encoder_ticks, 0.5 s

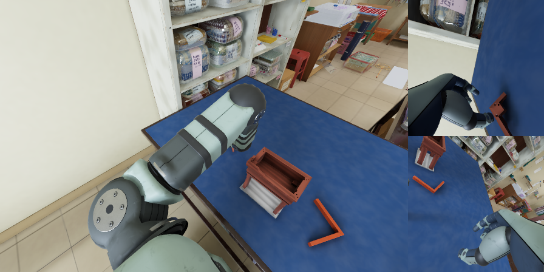R joints 141 47 -10 49 -35 -72 -53, 524 -501 1082, 0 1 -100, 71 71 0, 26, tips 13 13 105, 12 66 106, 5 36 62, -8 34 55. L joints 112 0 -7 98 49 -16 53, 417 437 830, -37 28 -89, -25 -95 -19, 26, tips 13 -13 105, 13 -66 105, 5 -37 63, -8 -34 56. Torso joints 706. Base. Head 48 48. Camera 107 57 1437, 44 50 -74, 75 -67 0
3651,2583,1932,2611,1648,1233,1447,26,13,13,105,12,66,106,5,36,62,-8,34,55,3319,2043,1972,3166,2605,1870,2656,26,13,-13,105,13,-66,105,5,-37,63,-8,-34,56,706,0,0,2048,2596,2594

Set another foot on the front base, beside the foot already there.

3651,2583,1932,2610,1648,1233,1447,26,13,12,105,12,66,106,6,36,62,-8,34,55,3280,2059,1968,3161,2595,1903,2668,26,13,-12,105,13,-67,105,5,-37,63,-8,-34,56,706,0,0,2048,2595,2594
